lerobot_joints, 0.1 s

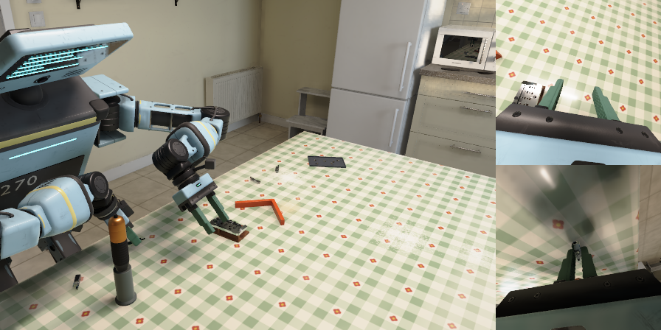R joints 115 9 -101 121 -123 64 -131, 344 111 787, 16 44 -88, -94 33 0, 13. L joints 110 50 -83 127 -140 87 82, 550 214 868, 67 8 -74, 10 -99 -1, 56. Torso joints 327. Base. Camera 1113 -455 1429, -52 74 -41, 81 59 3
{"right_j1.pos": 114.7, "right_j2.pos": 8.5, "right_j3.pos": -100.6, "right_j4.pos": 120.7, "right_j5.pos": -123.4, "right_j6.pos": 64.5, "right_j7.pos": -131.1, "right_grip.pos": 12, "left_j1.pos": 110.1, "left_j2.pos": 50.2, "left_j3.pos": -83.3, "left_j4.pos": 126.9, "left_j5.pos": -139.8, "left_j6.pos": 87.0, "left_j7.pos": 81.9, "left_grip.pos": 51, "t1.pos": 327.3, "forward.pos": 0.0, "left.pos": 0.0, "turn_left.pos": 0.0}

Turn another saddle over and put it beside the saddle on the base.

{"right_j1.pos": 117.1, "right_j2.pos": 9.6, "right_j3.pos": -96.7, "right_j4.pos": 122.1, "right_j5.pos": -118.4, "right_j6.pos": 65.8, "right_j7.pos": -130.1, "right_grip.pos": 8, "left_j1.pos": 112.1, "left_j2.pos": 48.7, "left_j3.pos": -83.4, "left_j4.pos": 128.0, "left_j5.pos": -137.8, "left_j6.pos": 88.3, "left_j7.pos": 77.5, "left_grip.pos": 60, "t1.pos": 327.3, "forward.pos": 0.0, "left.pos": 0.0, "turn_left.pos": 0.0}
